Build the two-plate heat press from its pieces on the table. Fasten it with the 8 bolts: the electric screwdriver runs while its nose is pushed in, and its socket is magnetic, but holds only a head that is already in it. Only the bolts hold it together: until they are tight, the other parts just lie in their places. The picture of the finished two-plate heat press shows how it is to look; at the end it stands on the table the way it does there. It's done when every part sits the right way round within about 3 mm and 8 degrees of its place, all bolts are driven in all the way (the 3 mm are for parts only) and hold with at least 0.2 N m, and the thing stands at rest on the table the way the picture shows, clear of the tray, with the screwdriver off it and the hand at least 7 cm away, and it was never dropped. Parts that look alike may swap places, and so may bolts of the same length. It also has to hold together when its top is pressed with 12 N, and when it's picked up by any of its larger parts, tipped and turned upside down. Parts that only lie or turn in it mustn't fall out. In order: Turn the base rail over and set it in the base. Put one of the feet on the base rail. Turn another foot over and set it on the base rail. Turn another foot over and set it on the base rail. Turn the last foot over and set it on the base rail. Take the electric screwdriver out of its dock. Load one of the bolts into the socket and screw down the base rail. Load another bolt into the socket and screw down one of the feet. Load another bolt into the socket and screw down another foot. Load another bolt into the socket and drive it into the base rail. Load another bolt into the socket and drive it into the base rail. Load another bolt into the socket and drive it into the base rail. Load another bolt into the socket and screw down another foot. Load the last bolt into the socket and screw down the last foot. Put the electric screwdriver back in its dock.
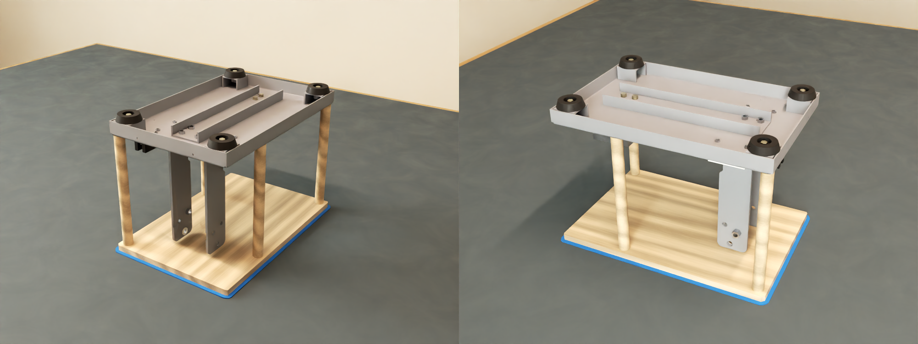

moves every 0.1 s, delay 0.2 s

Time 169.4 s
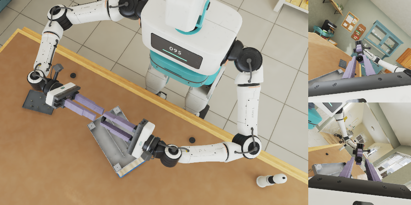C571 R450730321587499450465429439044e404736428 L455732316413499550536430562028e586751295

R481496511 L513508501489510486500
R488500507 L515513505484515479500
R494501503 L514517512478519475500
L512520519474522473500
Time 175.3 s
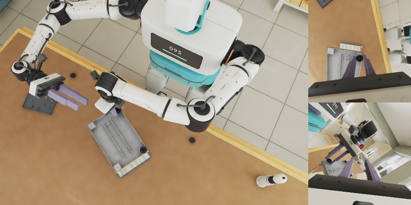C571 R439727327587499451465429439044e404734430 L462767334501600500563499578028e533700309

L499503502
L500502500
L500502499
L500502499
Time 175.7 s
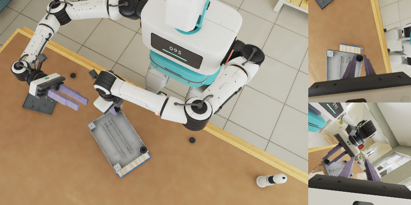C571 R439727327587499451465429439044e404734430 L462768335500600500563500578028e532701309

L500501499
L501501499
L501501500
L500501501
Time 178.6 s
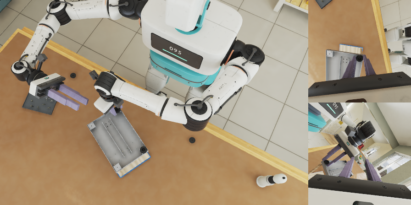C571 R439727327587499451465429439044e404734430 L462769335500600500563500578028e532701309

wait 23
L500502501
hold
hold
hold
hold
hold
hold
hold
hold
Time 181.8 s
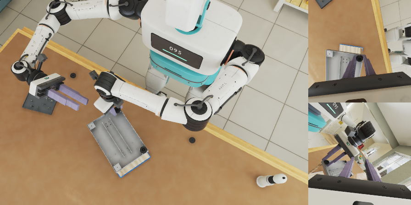C571 R439727327587499451465429439044e404734430 L462769335500600500563500578028e532701309

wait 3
L500501501500501499510
hold
L500501501501500500500
hold
hold
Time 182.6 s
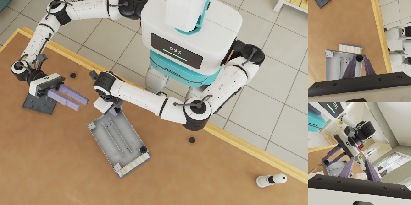C571 R439727327587499451465429439044e404734430 L462769335501600500563499577028e532701309

hold
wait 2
R500499500 L500498500
R500495500 L500495500
R501491500502500501500 L501489499500498501500
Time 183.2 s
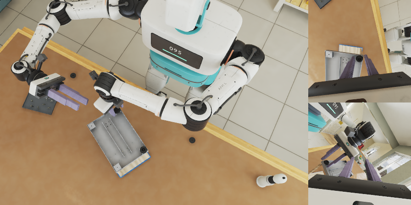C571 R439727327587499451465429439044e404734430 L462770335501600501563499577038e532701309

R504487500505500504500 L505481497501495502500
R510488499509500508503 L512474493502491504500
R520492497514500511500 L521471490504487506500
R530501496517500513500 L529473487504485506500
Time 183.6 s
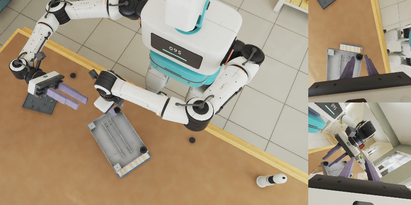C571 R440723327587506451468431435044e403730430 L463763334499600502559500581038e537698306

R538510496518500515500e497482488 L534477482503486506500
R544518496518500514497 L537482480503488505500
R549522494517499513500 L542486478503488505500e556496481
R551526493515498512500 L545488477503489505500
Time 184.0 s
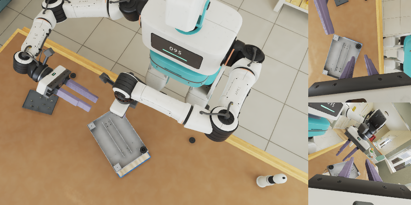C571 R457726325582538457482447417047e402723424 L478752326487599505539500592038e557694296

R549528493513498511500 L547490475502490504500
R546529493511498510500 L546491474501490504500
R545529493510497509500e508491461 L545492474501490504500
R544529493510497509500 L545493474501490504500
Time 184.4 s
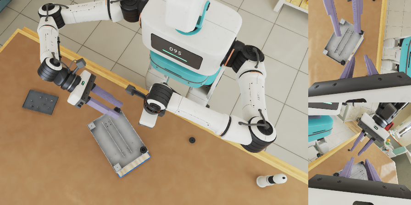C571 R476736322576557469491461408044e403720409 L496747317479598505525500597038e584695291

R544528494510497509500 L545494474501490504500
R543528495510498509503 L544495475501491504500
R542528495510498509500 L544496476501491504500
R541529494509498509500 L544496476500490504500
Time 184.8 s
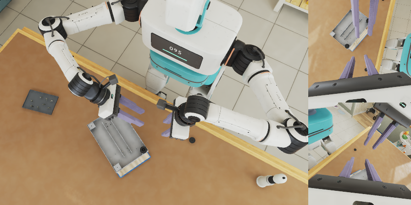C571 R495749320568571482500475403044e410717390 L515744306471596503510500599038e610700294

R540531494509497509497e531493457 L542496475500489504500
R539531496508497509500 L540495475500488505500e543513527
R539530496507497508500 L541495474499486506500
R541531496506497506500 L539496476498485507500
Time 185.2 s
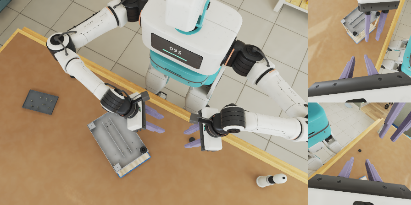C571 R515764317556582498507492401047e423714370 L536742293462593497492500600038e631707304

R543535495504497504500 L533498480498485507500
R542538494502497503500 L523498485499487506500
R538539493500496501500 L513498491499490504500
R532539492499496500500 L506498496499494502500
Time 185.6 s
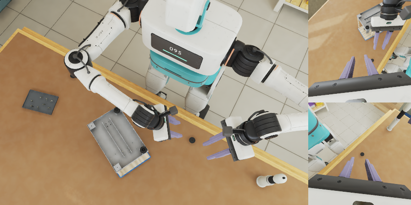C571 R531777315550586506512500401044e441718356 L550741285455588487473500596038e645713317

R525538495499496499500 L502499498
R519534497499497499503
R511528498499498500500 L500500500500500500500
R505520498
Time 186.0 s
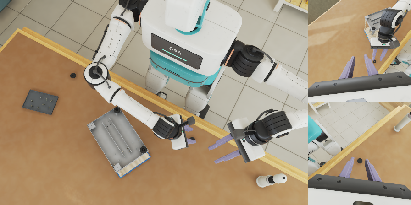C571 R544793313550586510519500402044e453728352 L552740283453587483466500594038e647714319

R501513499
R499507500500500500503
R499503500500500500497
hold
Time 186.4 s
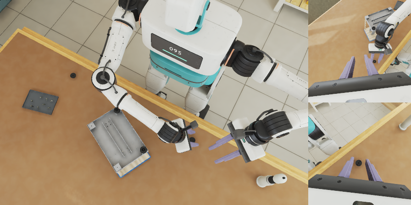C571 R546801313549587510520500402047e455731351 L552740283453587483466500594038e647714319

hold
hold
hold
hold
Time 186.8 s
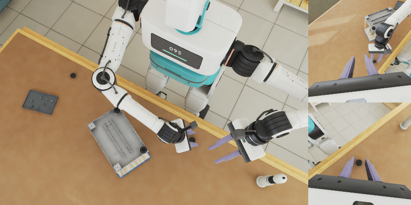C571 R546802313549587510520500402044e455731351 L552740283453587483466500594038e647714319

hold
hold
R500500500500500500503
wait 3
R500500500500500500497
hold
hold
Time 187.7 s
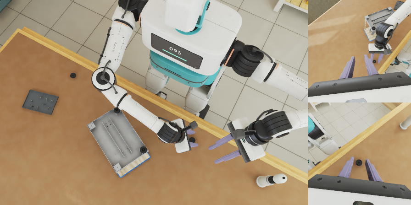C571 R546802313549587510520500402047e455731351 L552740283453587483466500594038e647714319

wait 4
R500500500500500500503
hold
hold
hold
R500500500500500500497
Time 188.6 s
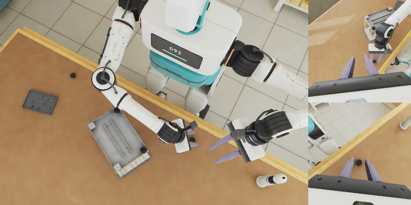C571 R546802313549587510520500402046e455731351 L552740283453587483466500594038e647714319

hold
hold
R500500500500500500507
R500500500500500500507
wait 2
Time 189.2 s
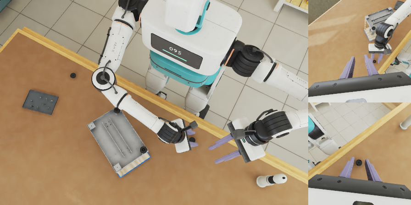C571 R546802313549587510520500402042e455731351 L552740283453587483466500594038e647714319

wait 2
R500501500
R500505500
R499509501
R499510501
R499509501
R500508500
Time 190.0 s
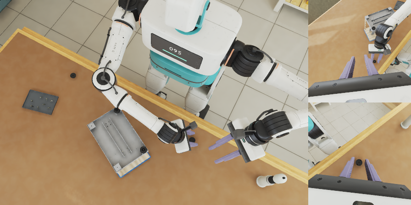C571 R546805313549587510520500402042e455733352 L552740283453587483466500594038e647714319

R500506499
hold
hold
R500500500500500500497
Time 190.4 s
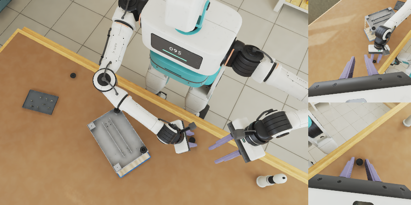C571 R546807313549587510520500402042e455734352 L552740283453587483466500594038e647714319

hold
hold
R500500500500500500497
hold
R499500500500500500497
